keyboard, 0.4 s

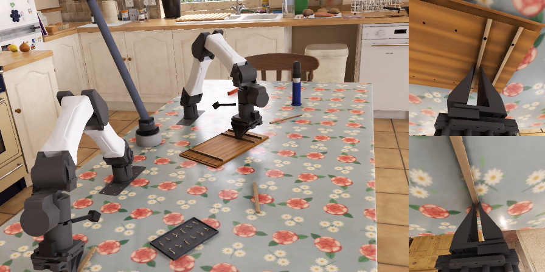R -342 615 728, -5 96 -28, 98 0 -18, 9. L 85 607 1459, 1 100 0, 67 0 74, 15. Camera 1389, -3 38 92, 100 7 0

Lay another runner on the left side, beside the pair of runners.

R> x4 L> a1 r6 s1 e1
